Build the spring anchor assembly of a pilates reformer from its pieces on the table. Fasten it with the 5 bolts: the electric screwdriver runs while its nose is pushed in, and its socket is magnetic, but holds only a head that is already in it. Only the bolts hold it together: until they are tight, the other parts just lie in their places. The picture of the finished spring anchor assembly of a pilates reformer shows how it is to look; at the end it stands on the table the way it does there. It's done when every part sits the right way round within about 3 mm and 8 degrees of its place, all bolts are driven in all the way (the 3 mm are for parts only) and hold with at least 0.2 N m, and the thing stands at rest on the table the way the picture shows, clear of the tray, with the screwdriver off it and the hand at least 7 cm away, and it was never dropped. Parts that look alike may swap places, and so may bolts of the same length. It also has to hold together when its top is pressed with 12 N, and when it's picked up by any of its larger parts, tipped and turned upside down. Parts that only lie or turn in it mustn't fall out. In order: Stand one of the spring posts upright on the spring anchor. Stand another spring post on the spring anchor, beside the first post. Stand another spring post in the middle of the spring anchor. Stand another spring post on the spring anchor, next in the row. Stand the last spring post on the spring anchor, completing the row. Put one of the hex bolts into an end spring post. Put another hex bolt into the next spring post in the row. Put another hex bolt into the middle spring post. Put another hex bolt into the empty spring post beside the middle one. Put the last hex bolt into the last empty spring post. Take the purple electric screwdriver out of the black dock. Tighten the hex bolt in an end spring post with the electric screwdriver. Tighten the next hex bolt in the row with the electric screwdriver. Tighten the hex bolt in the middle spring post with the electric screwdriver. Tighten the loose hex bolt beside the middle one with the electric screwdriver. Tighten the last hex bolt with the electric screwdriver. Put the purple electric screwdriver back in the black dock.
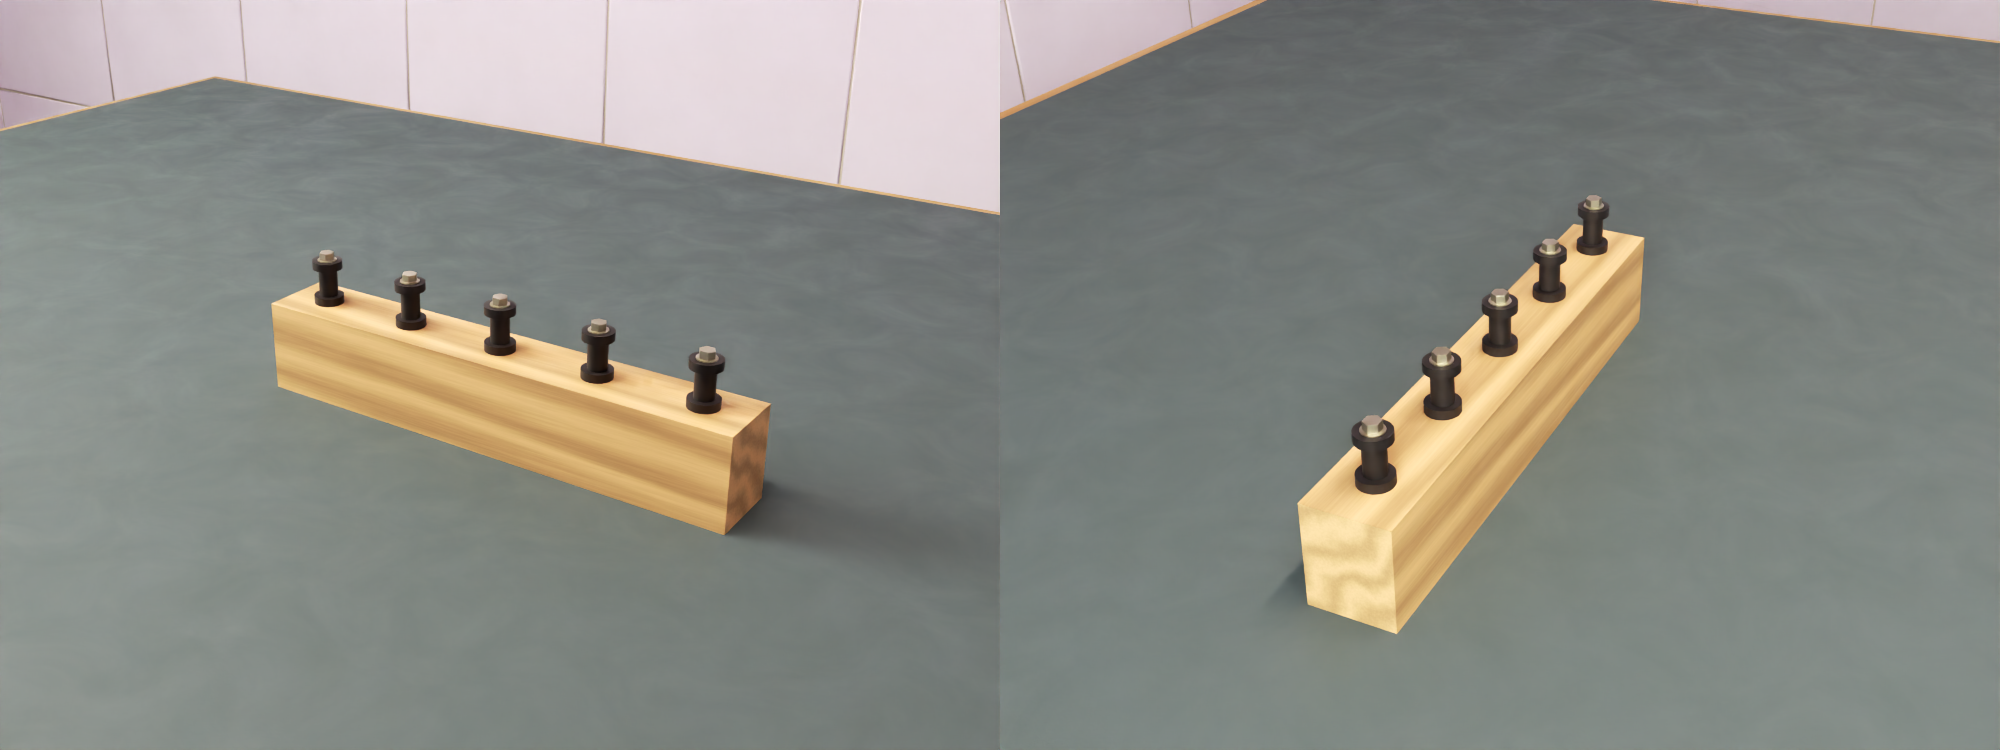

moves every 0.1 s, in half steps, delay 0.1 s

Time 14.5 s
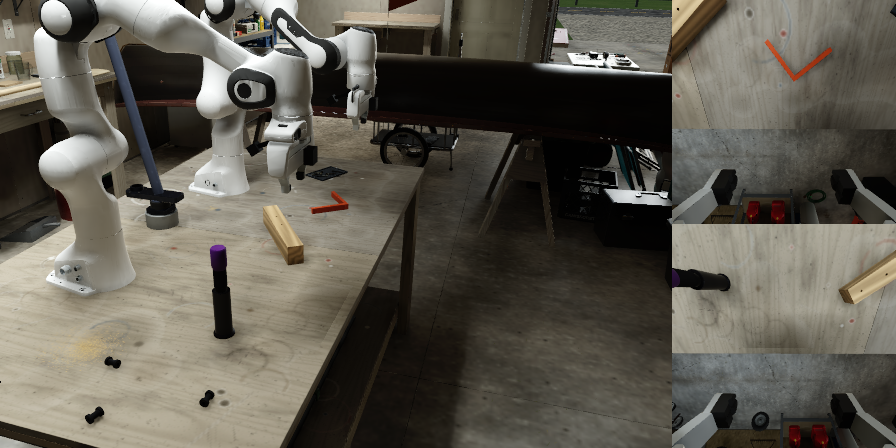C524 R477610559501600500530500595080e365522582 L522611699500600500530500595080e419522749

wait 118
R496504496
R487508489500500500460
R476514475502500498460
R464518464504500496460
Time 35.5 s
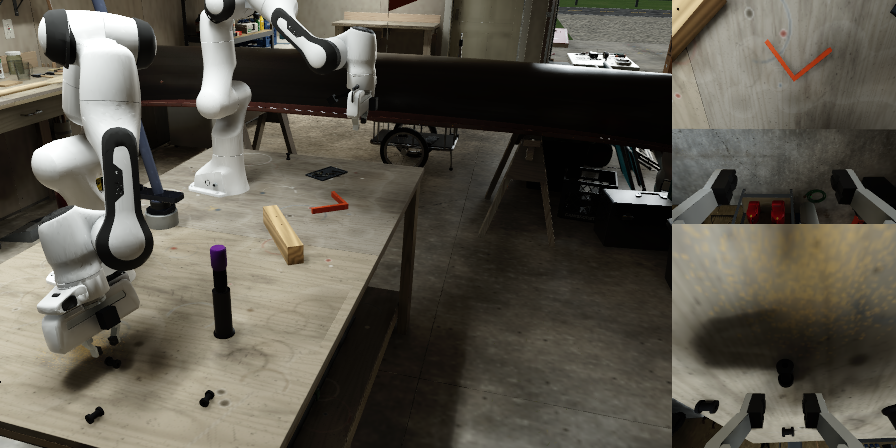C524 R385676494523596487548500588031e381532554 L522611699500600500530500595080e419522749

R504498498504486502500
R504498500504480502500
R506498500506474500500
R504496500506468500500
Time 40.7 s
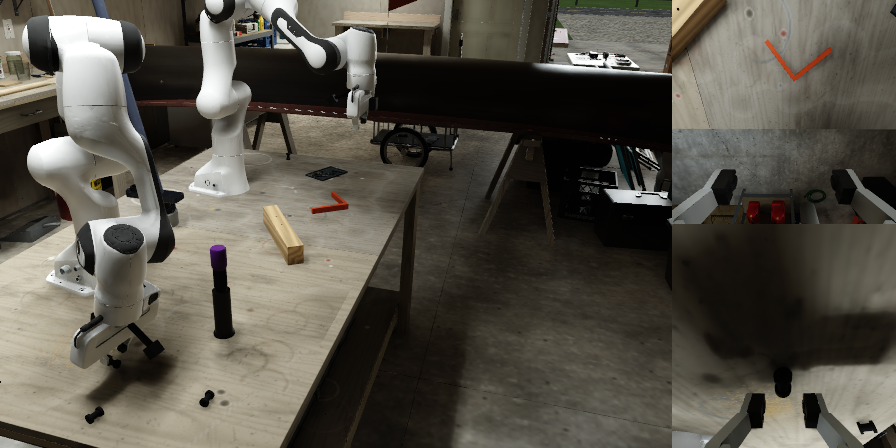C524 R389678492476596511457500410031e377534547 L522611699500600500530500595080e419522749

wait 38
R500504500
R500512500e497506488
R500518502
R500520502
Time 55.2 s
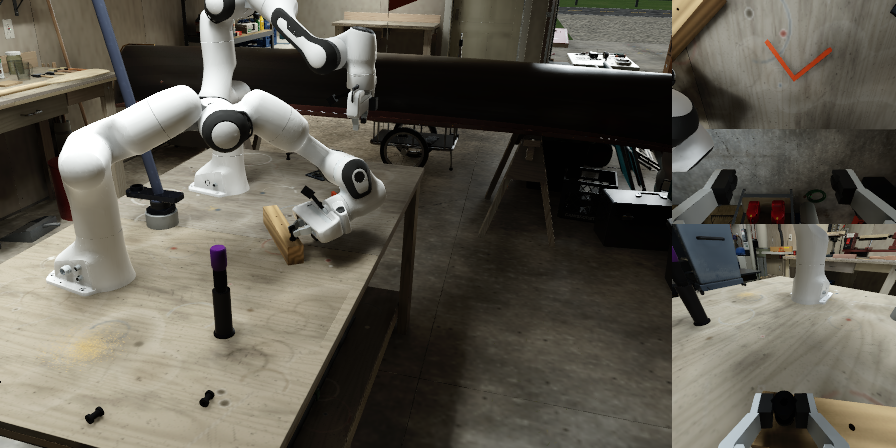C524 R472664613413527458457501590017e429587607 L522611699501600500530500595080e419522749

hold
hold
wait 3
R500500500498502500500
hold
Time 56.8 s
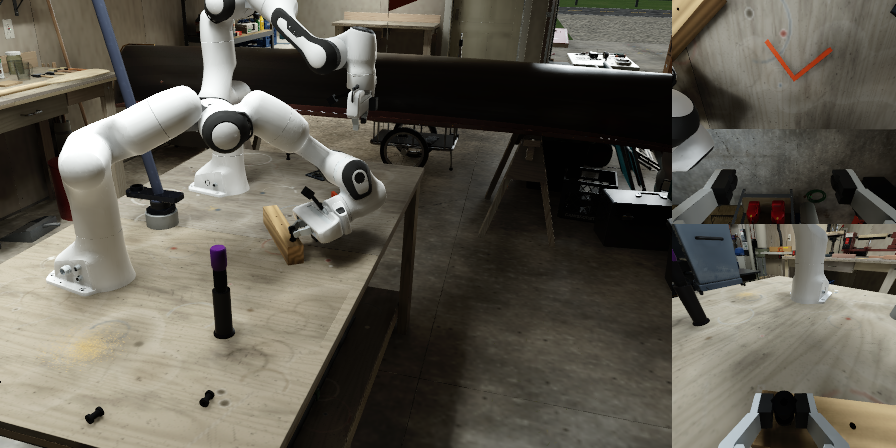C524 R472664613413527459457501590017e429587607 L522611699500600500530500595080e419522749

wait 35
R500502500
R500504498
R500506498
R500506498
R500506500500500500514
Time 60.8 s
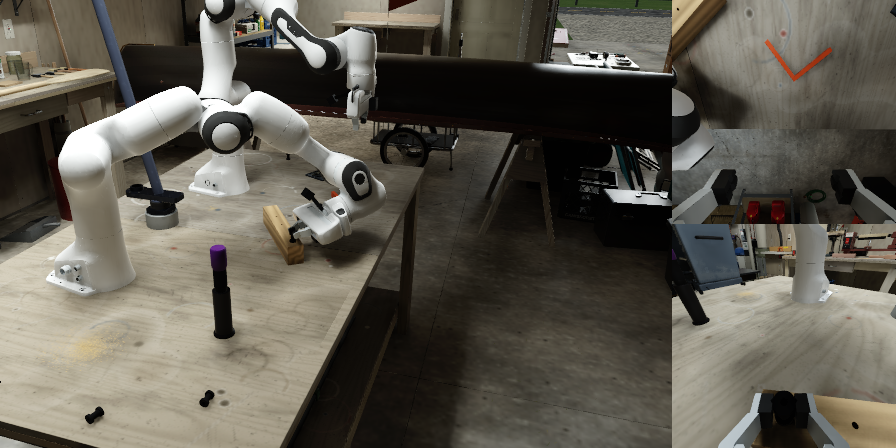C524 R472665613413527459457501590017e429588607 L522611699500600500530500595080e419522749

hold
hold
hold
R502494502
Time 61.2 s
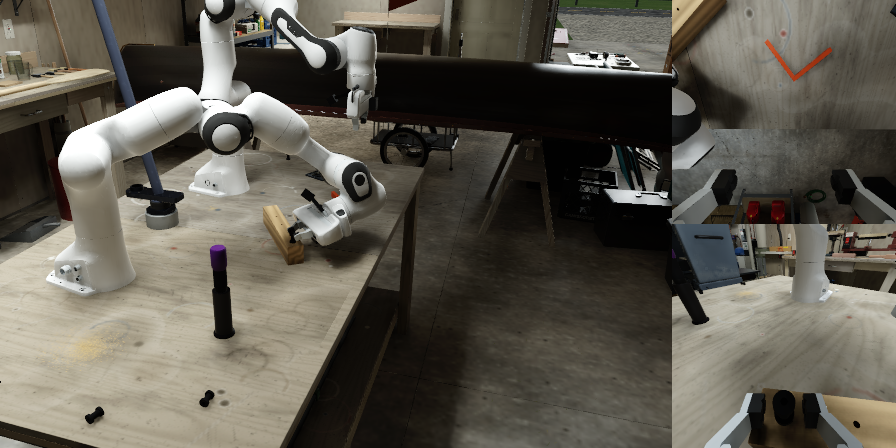C524 R472666613413527459457501590031e429588607 L522611699500600500530500595080e419522749

R506484502
R506476498
R503476488
R500478470502500500500
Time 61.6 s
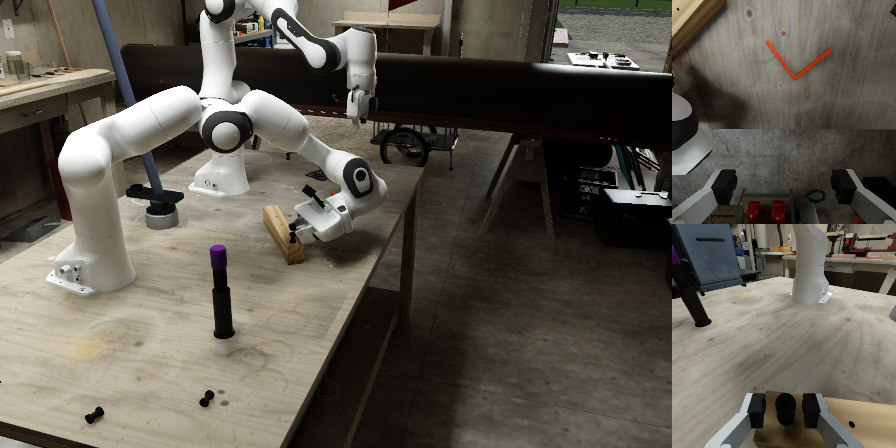C524 R473662612413527459457501590031e429587607 L522611699500600500530500595080e419522749

R497480450504502498500
R494482428510504493500
R493484412515506487500
R492484404521508483500
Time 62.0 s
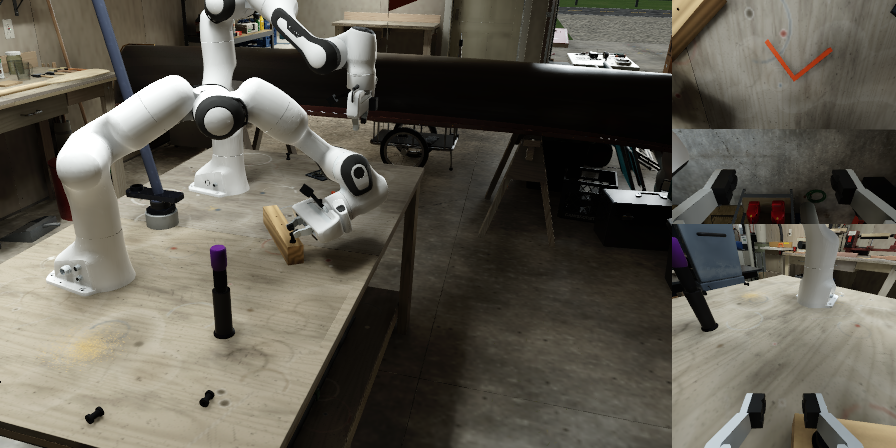C524 R472658600413531462459497591031e428577602 L522611699500600500530500595080e419522749

R494486402525508480500
R496490400527508480500
R494496400527506478500
R494500398525506478500
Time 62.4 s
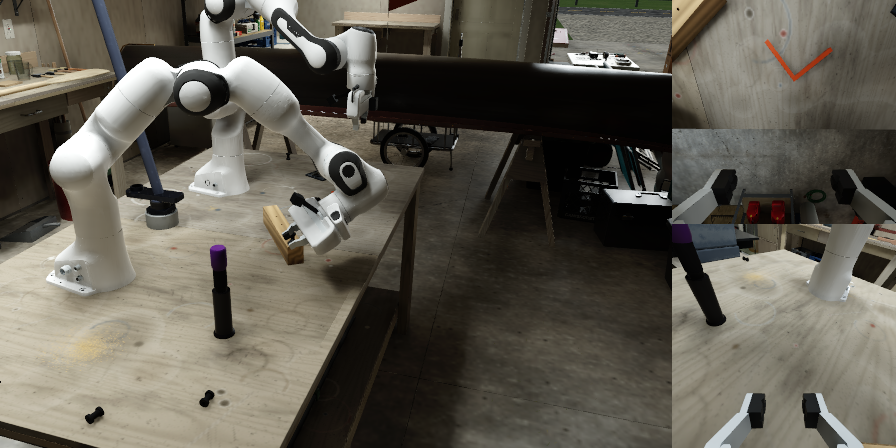C524 R471656578417549474463485592031e423561589 L522611699500600500530500595080e419522749

R496502398523504479500
R498506396523504479500
R498510398521502479500
R498512398519502481500
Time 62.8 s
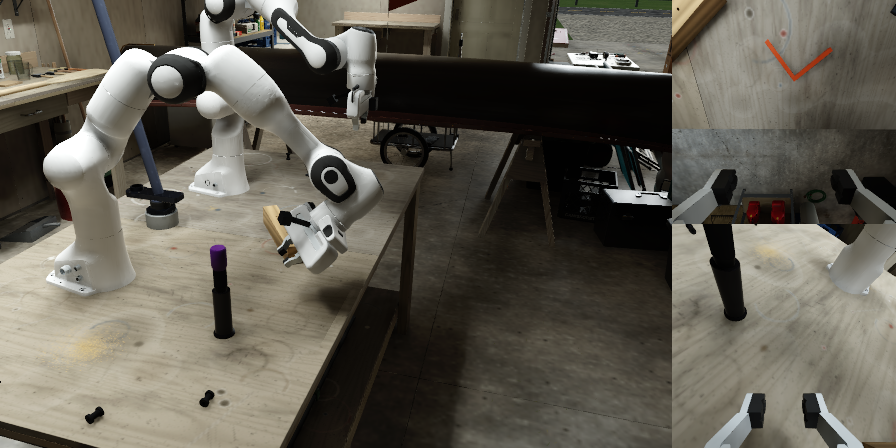C524 R470657556425564486462475589031e416552577 L522611699500600500530500595080e419522749

R498512402519500481500
R494510400519500479500
R488510399517498479500
R481512395517498479500
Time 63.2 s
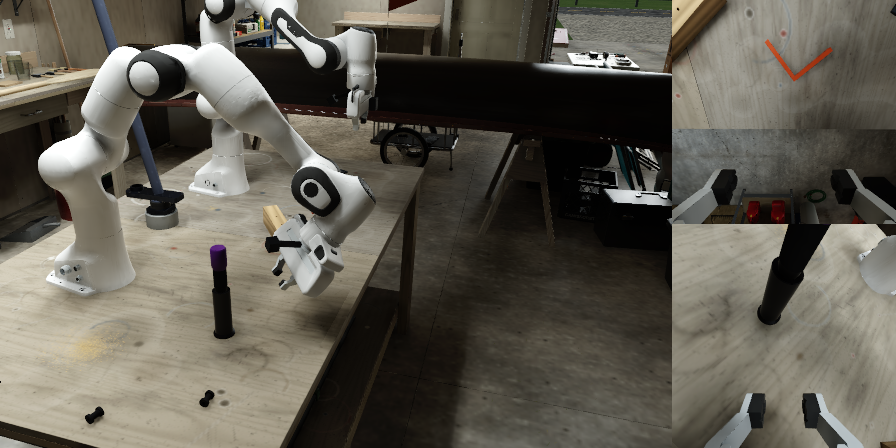C524 R469659534435576496458468585031e412549567 L522611699501600500530500595080e419522749

R478512397515498479500
R470514398515498477500
R466516402515496477500
R456518403513494479500
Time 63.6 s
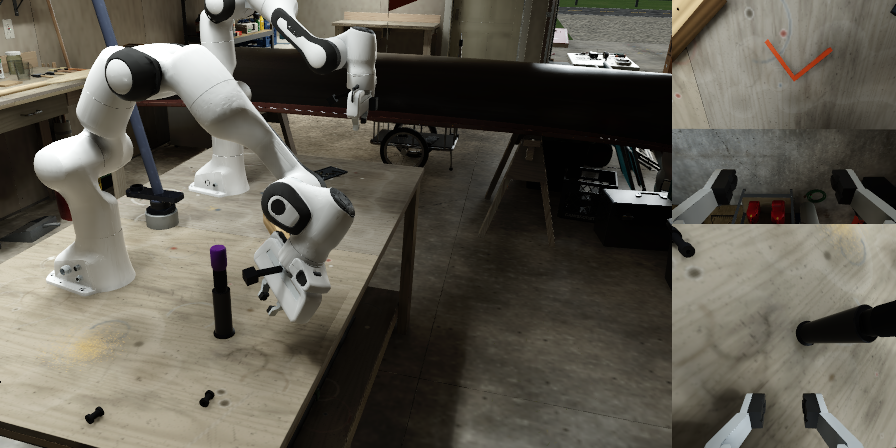C524 R463662511447585505450465579031e407547558 L522611699501600500530500595080e419522749

R450520409511494477500
R442518411511494477500
R441516418511492477500
R437516424508492475500
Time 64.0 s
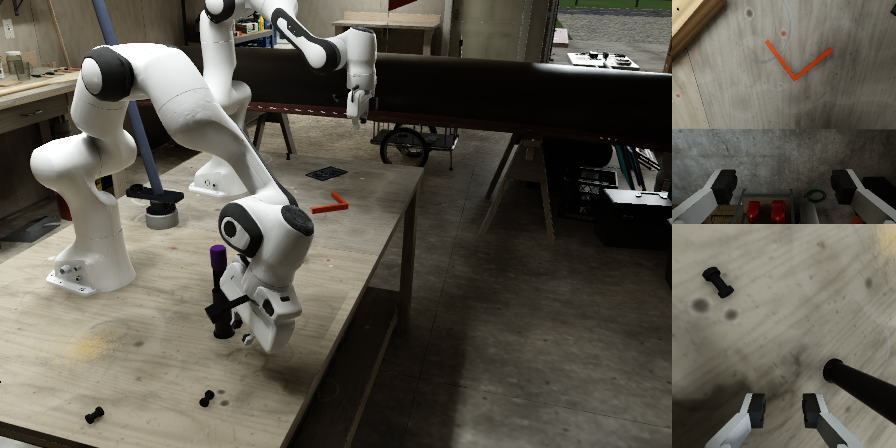C524 R452666491461592510441466573031e400546549 L522611699501600500530500595080e419522749

R430514430508492475500
R422514435508492475500
R418514439506492476500
R416514443506490474500
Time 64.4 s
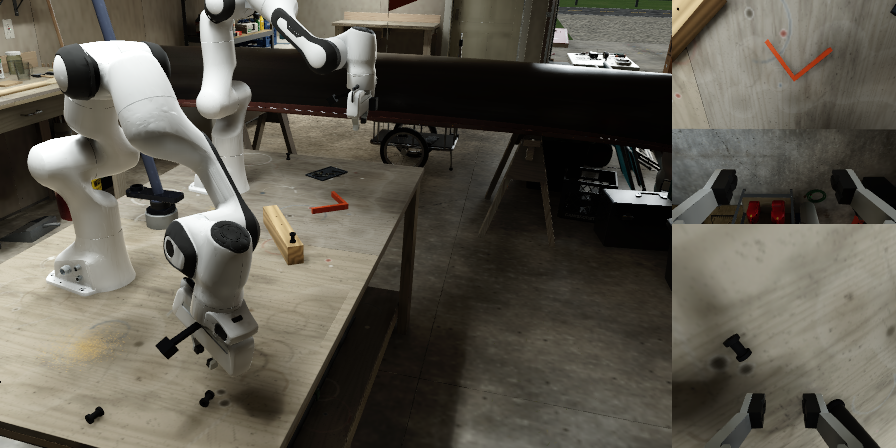C524 R436669476477596514430474566031e391544542 L522611699500600500530500595080e419522749

R417514447506490474500
R415512449506490474500
R415508449506490472500
R411508451506490472500
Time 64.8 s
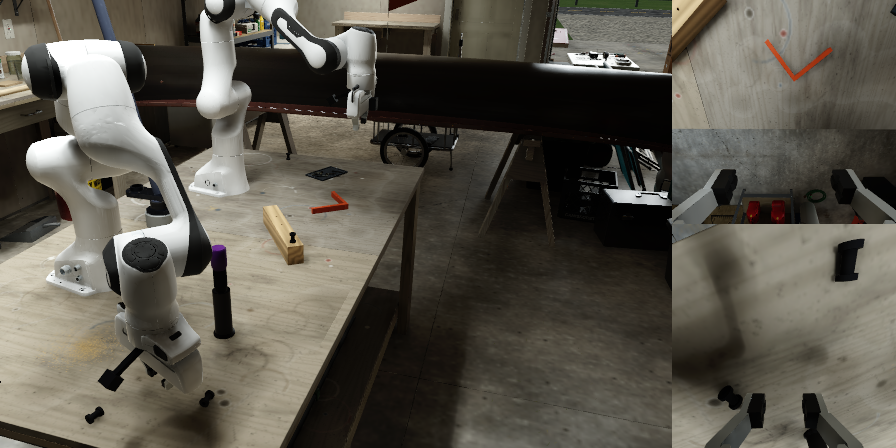C524 R418672464496598518420486559031e380543535 L522611699500600500530500595080e419522749

R407508456506490474500
R412508463505492480500
R424508471501494486500
R443510480502498492500
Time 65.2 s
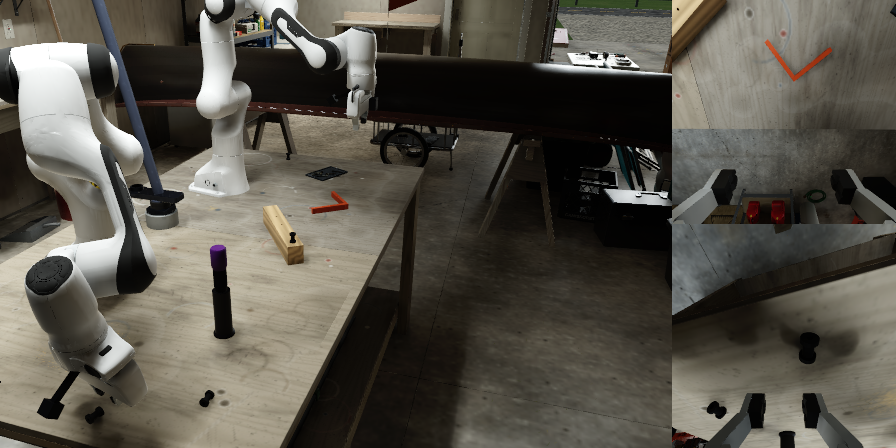C524 R398674455511597522415498552031e368544529 L522611699500600500530500595080e419522749

R459510485 L500500500
R477514491500500500500
R490520499
R498518502
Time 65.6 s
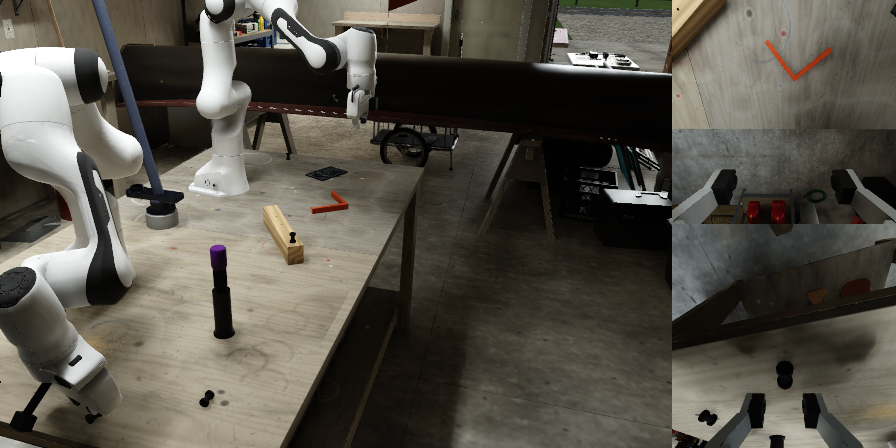C524 R391677452514596522414500551031e364546526 L522611699500600500530500595080e419522749

hold
R500500500
hold
R500500500
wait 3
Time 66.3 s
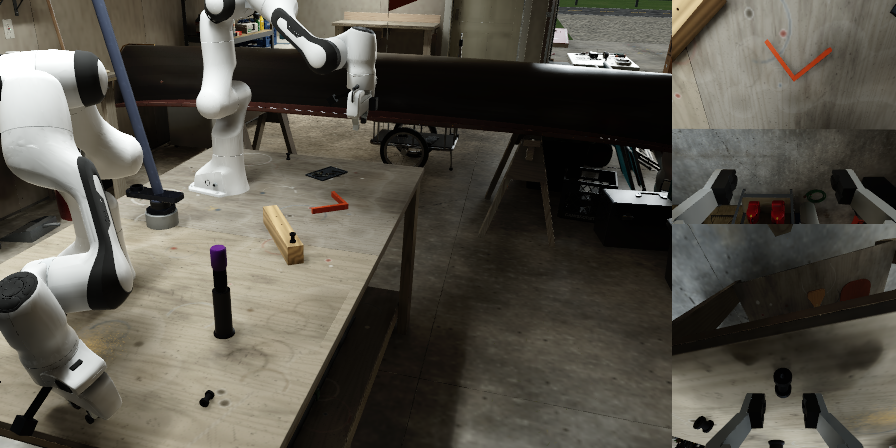C524 R390678453513597522414500552031e364547525 L522611699500600500530500595080e419522749

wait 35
R500502500
R502510500
R502516502
R502518502500498500500
R502516500
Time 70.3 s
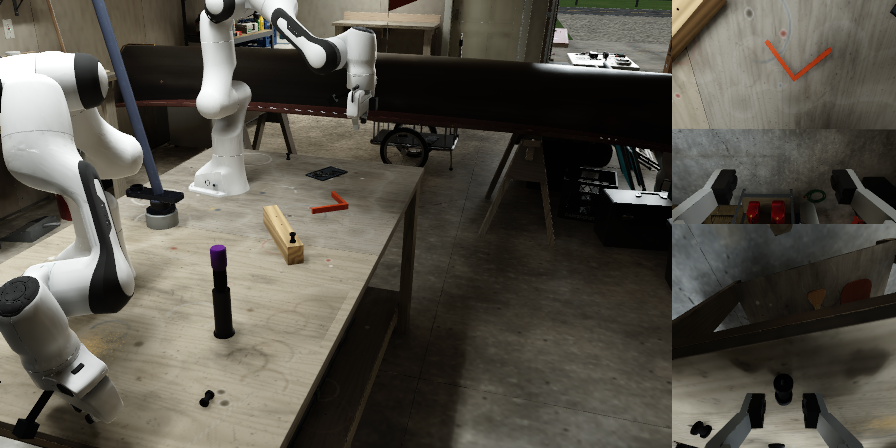C524 R391681453513597522414500551031e364548524 L522611699500600500530500595080e419522749

R500516500
R500514500
R500510500
hold
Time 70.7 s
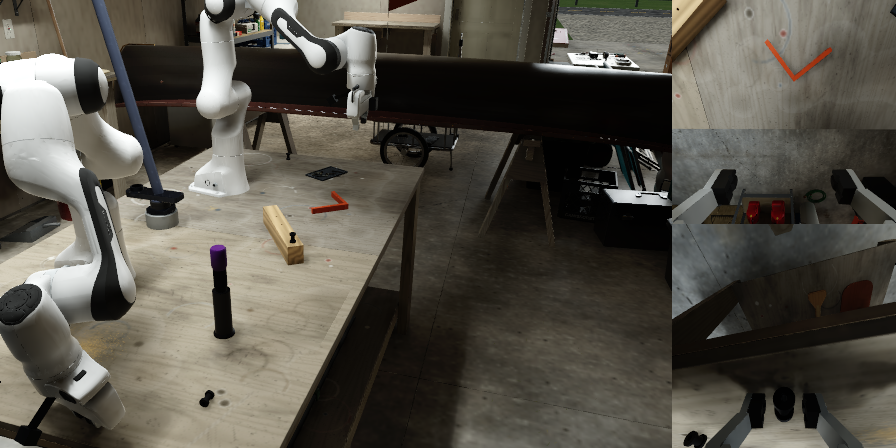C524 R391684453513597522414500551031e365550522 L522611699500600500530500595080e419522749

R500502500
R500500500500500500469
hold
hold
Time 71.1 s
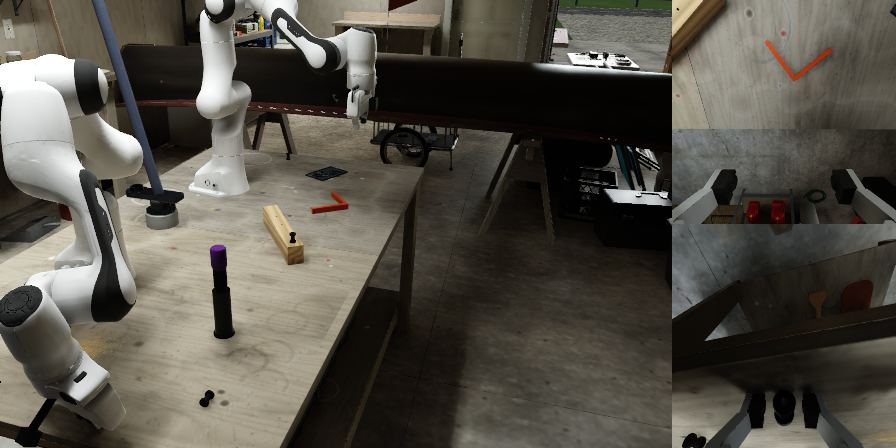C524 R391684453513597522414500551030e365550522 L522611699500600500530500595080e419522749

hold
hold
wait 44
R500496500
R498486500
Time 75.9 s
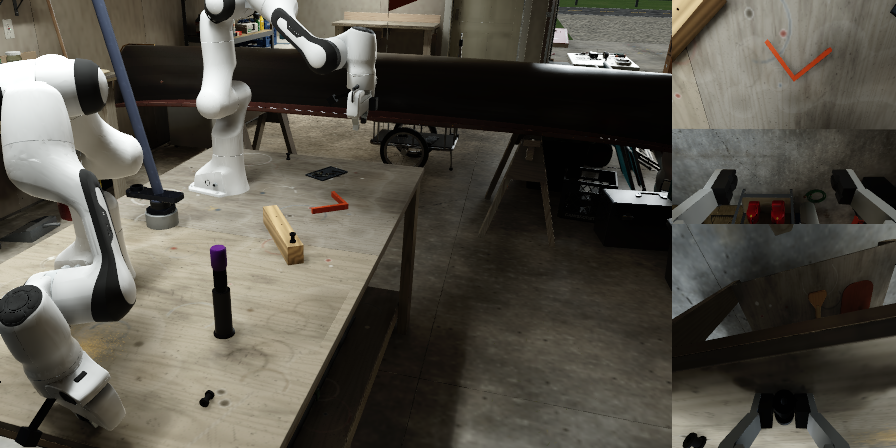C524 R391684453513597522414500551017e365550522 L522611699500600500530500595080e419522749

R502478502
R512476505
R531482512502500502500
R549484517500502506500
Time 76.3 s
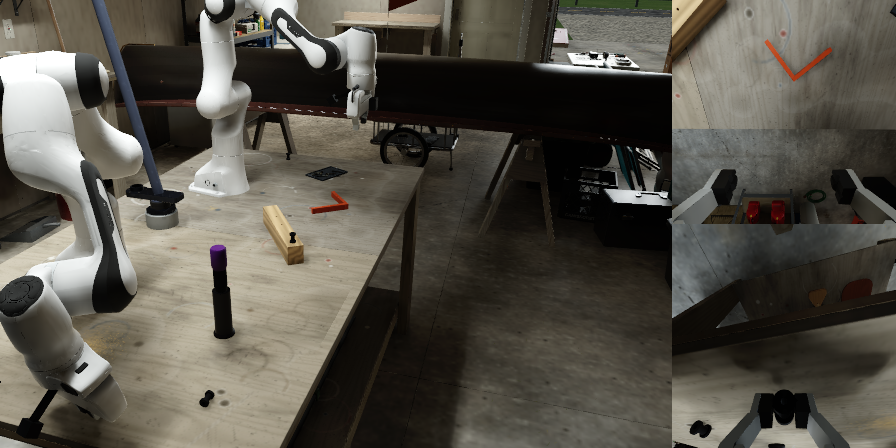C524 R393680454513597522414500551017e365548524 L522611699500600500530500595080e419522749

R566488524501502510500
R578490531499504518500
R585492541497506524500
R589492547498508530500 L500500500
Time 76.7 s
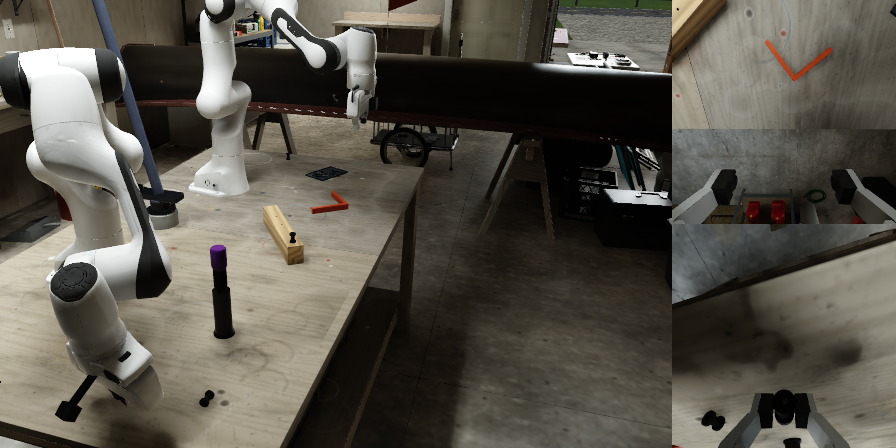C524 R408677460504597522416491554017e372546528 L522611699500600500530500595080e419522749

R587492551498508532500
R586492555498508530500
R582490557496510528500 L500500500
R578488557496510528500
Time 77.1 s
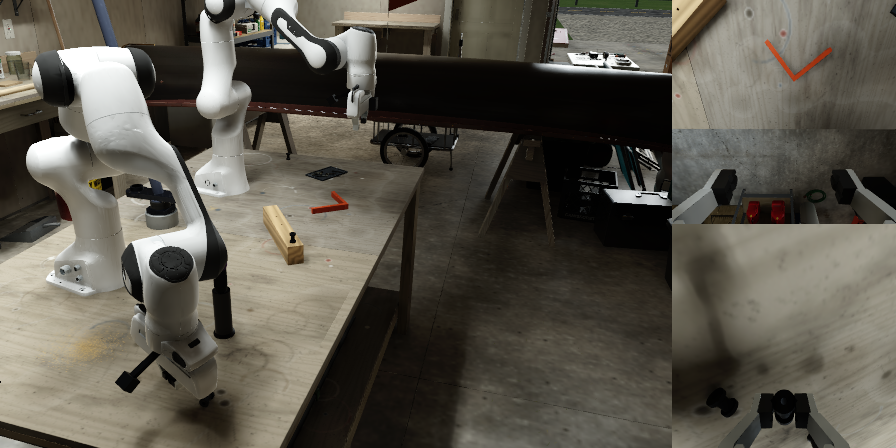C524 R426675471484596521425474560017e385546534 L522611699501600500530500595080e419522749

R576486561496508528500
R578486569496508526500
R579484577496508524500
R571482580496508524500
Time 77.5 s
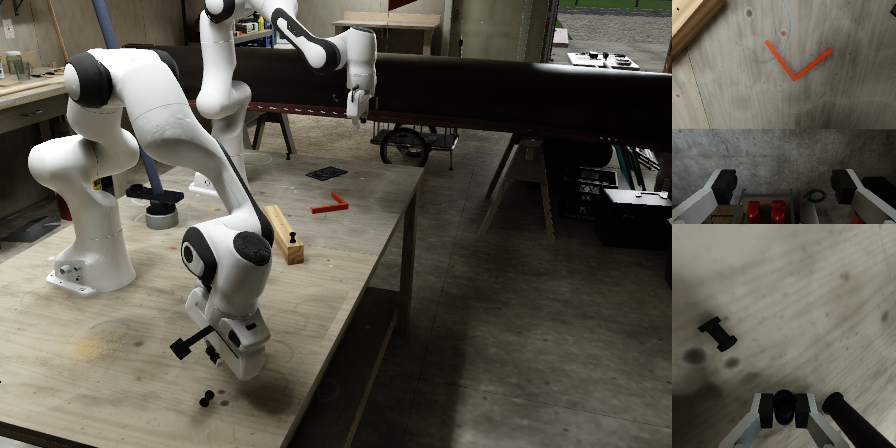C524 R444672485466592520436462567017e396548541 L522611699501600500530500595080e419522749

R561480582494510524500
R556480589493508522500
R550478593493508522500
R544476593491508523500
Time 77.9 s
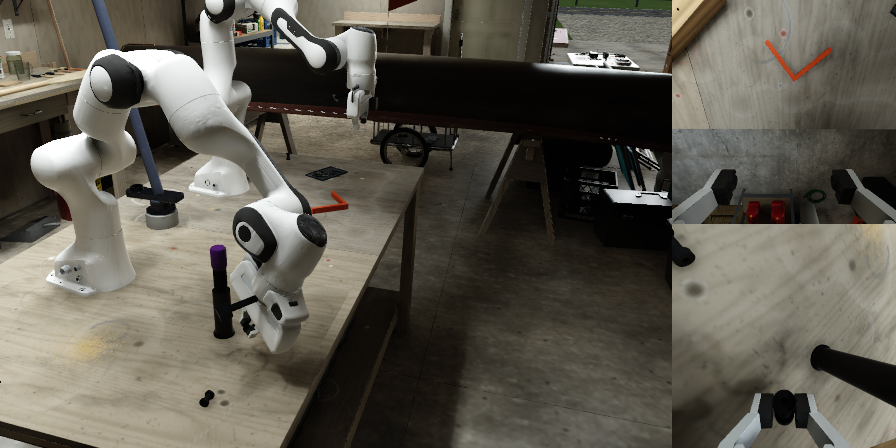C524 R457668504452586518449456573017e404549549 L522611699500600500530500595080e419522749

R538474592491508521500
R530474592489506521500
R524472595489506519500
R516474601489506519500
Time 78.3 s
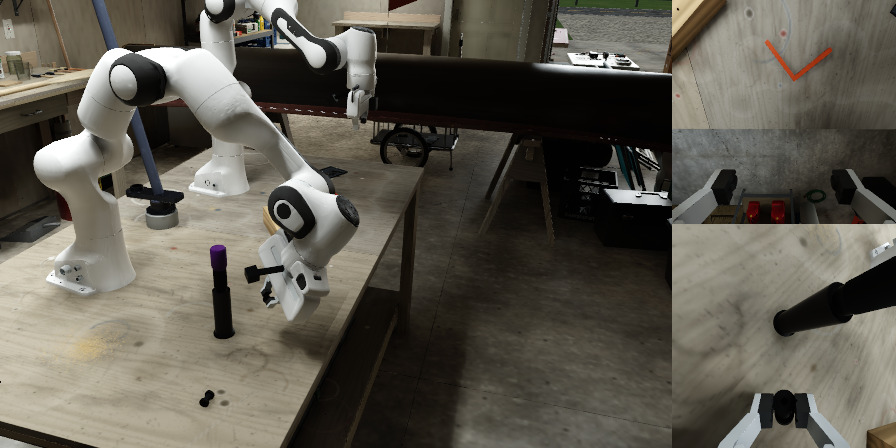C524 R464662525440578514460455580017e408549557 L522611699500600500530500595080e419522749

R508478602487506519500
R504482604485504521500
R502482604485504519500
R500484602483504519500
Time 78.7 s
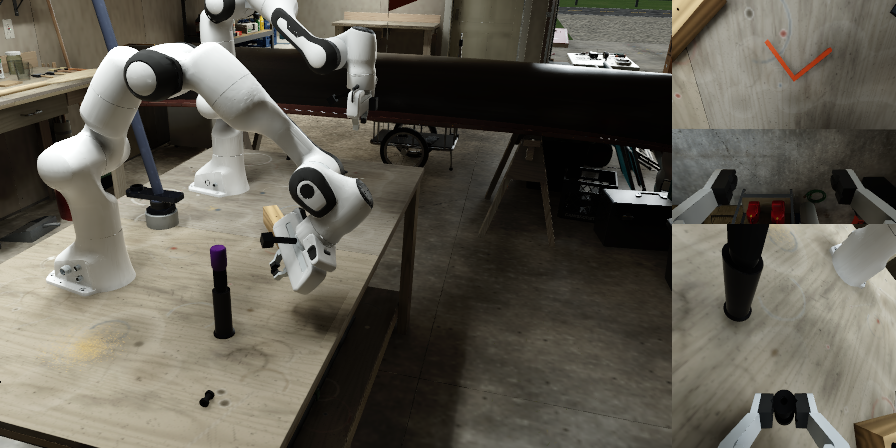C524 R466658547430571509470459586017e411548566 L522611699500600500530500595080e419522749

R498486600483504519500
R496490602483502519500
R494492601481502519500
R492494601479500519500
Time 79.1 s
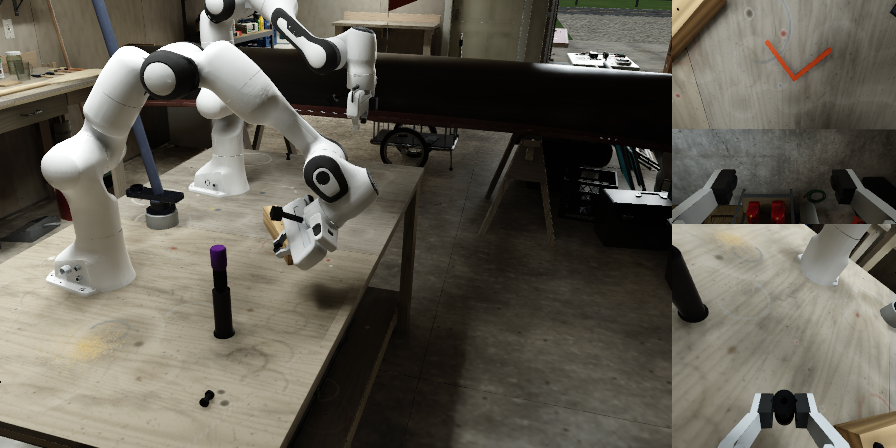C524 R465655570421561502478468592017e414549575 L522611699500600500530500595080e419522749

R490496601479500521500
R495496607477500521500e525534555
R497502610477498521500
R499508610475496522500
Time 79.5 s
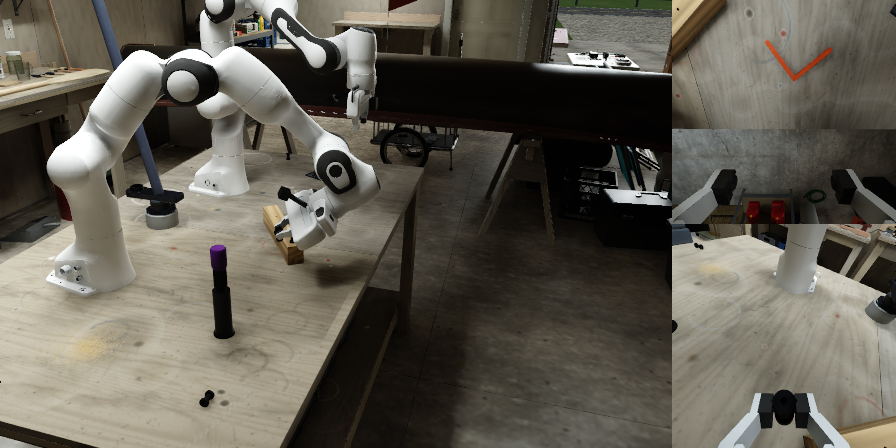C524 R464654592413548493482482597017e418554585 L522611699501600500530500595080e419522749

R500514604475498522500
R504520602479498521500
R506526594483498519500
R509528580487498515500
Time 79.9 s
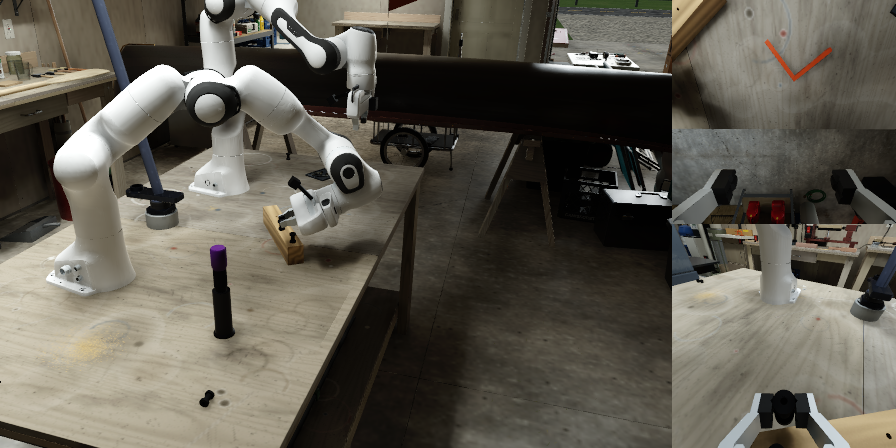C524 R464657615407533484481497598017e425568597 L522611699501600500530500595080e419522749

R512526561493498508500
R511524541496500504500
R508524526
R507522510
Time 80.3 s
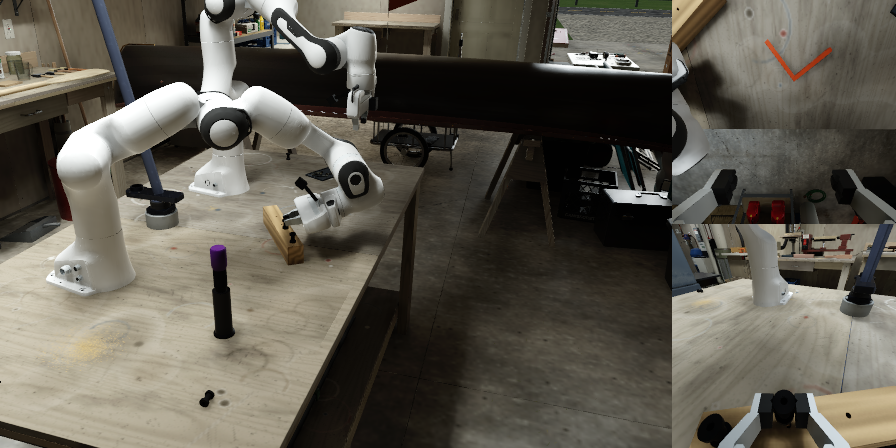C524 R466662627406527481480502598017e429583605 L522611699501600500530500595080e419522749

R504516502
hold
hold
hold
hold
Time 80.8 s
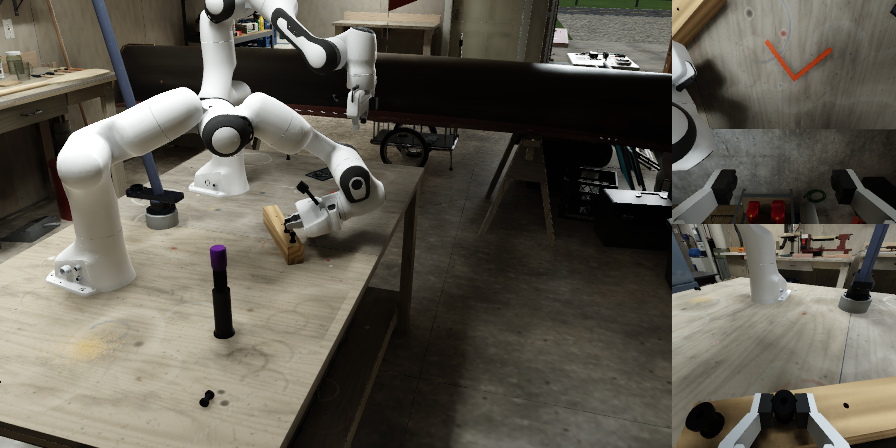C524 R467665628406527481481501598017e430588605 L522611699500600500530500595080e419522749

hold
hold
hold
hold
hold
hold
hold
hold
hold
hold
R500502500
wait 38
R500502500
R500504500
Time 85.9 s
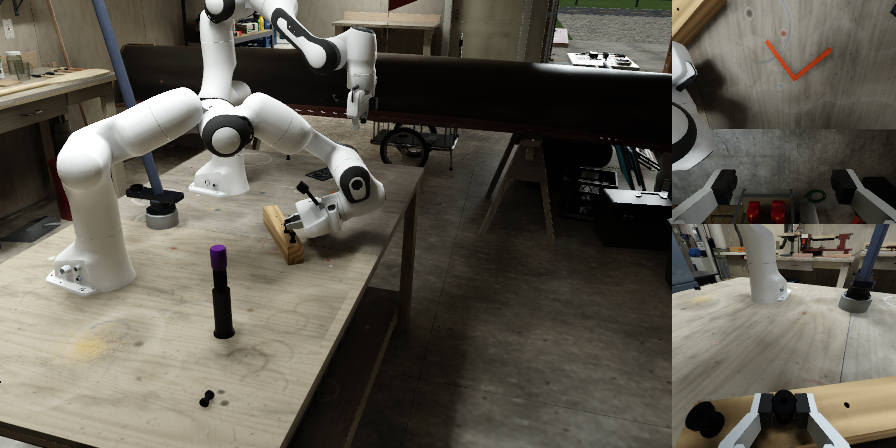C524 R467665628406527481481501598017e430588605 L522611699500600500530500595080e419522749

R500504500
R500504500500500500515
R500504500500500500514
hold
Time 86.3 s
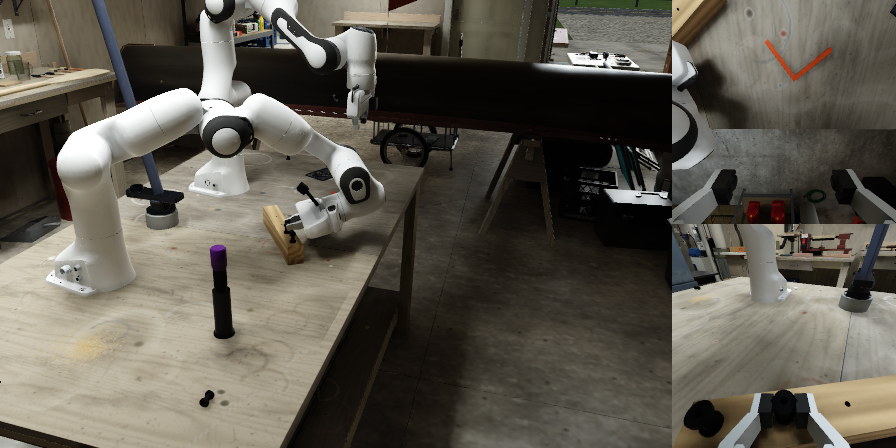C524 R467666628406527481481501598017e430588605 L522611699501600500530500595080e419522749

hold
R500496500
R504488500
R508480500
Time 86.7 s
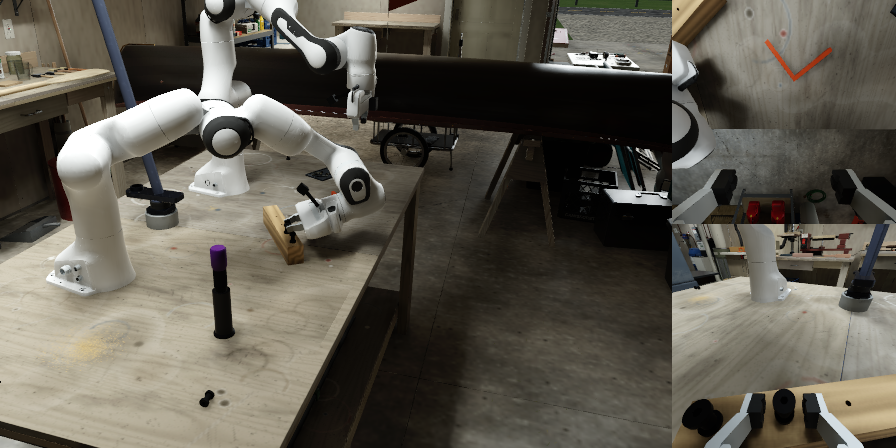C524 R467666628405527481481501598031e430589605 L522611699500600500530500595080e419522749

R508476494
R503474482
R498470462504500498500
R494468442506500494500
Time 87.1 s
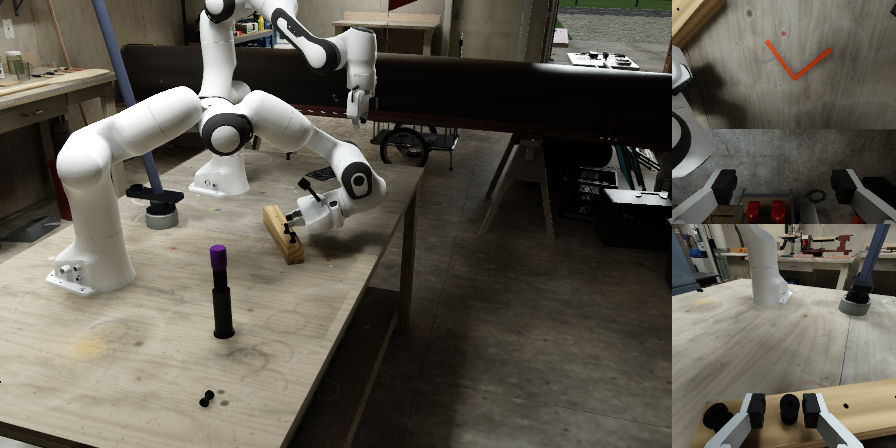C524 R468661626406527481481501598031e430586604 L522611699500600500530500595080e419522749

R491466424509502489500
R487466415515502483500
R490466406521500477500
R494468402522500475500
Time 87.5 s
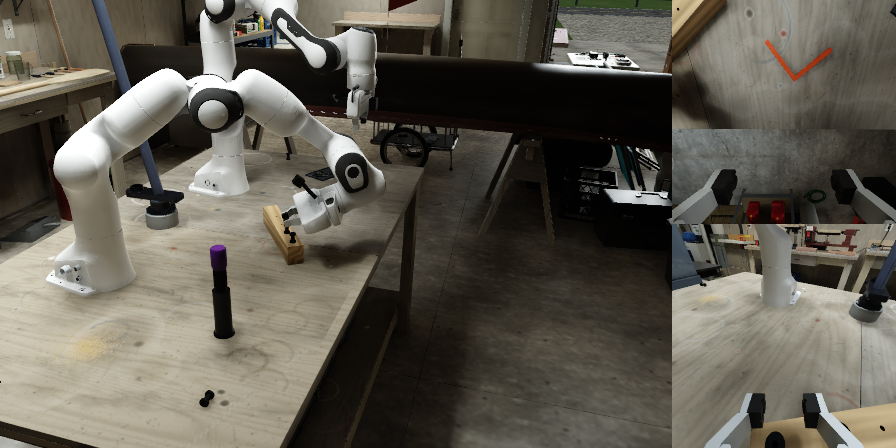C524 R466653608408537485481493598031e423563594 L522611699500600500530500595080e419522749

R494472398524500474500
R494474398524498474500
R494472400524498474500
R494472400523498477500
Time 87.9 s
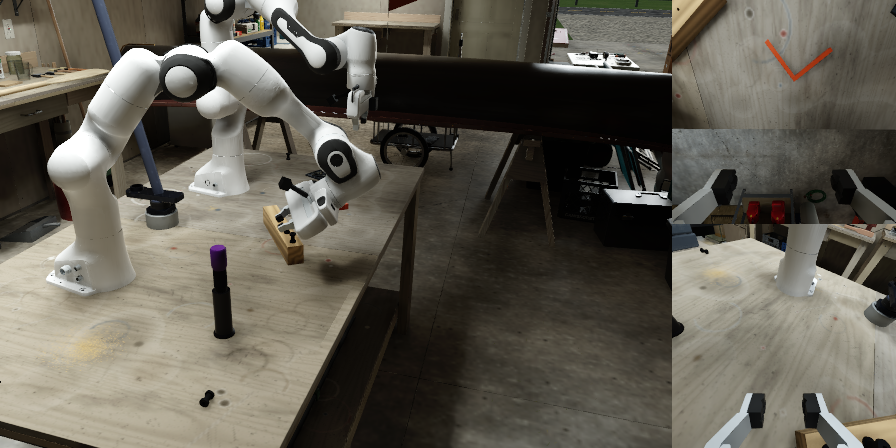C524 R465648589416553492478480596031e415550585 L522611699500600500530500595080e419522749

R496474400523496479500
R496480398523494479500
R495482392521496479500
R495482392519496481500
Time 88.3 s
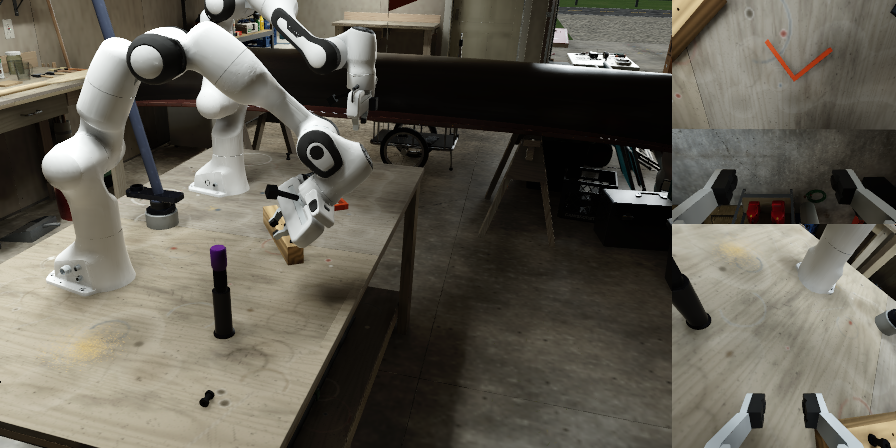C524 R463643567426567500471467590031e405540577 L522611699500600500530500595080e419522749

R493484394519494483500
R489488394519492483500
R482494397519492483500
R476498401517490485500
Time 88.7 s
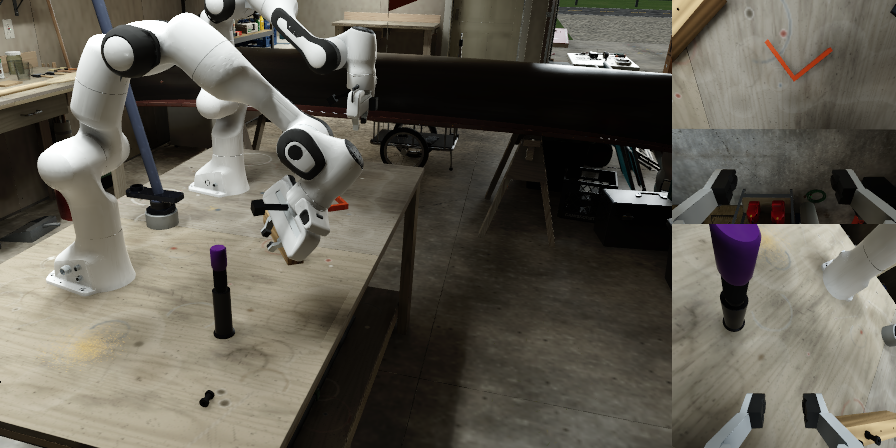C524 R462639543435576508462458582031e399537570 L522611699500600500530500595080e419522749

R470500398515490485500
R465504396515490485500
R456512399515490485500
R450518407513488485500
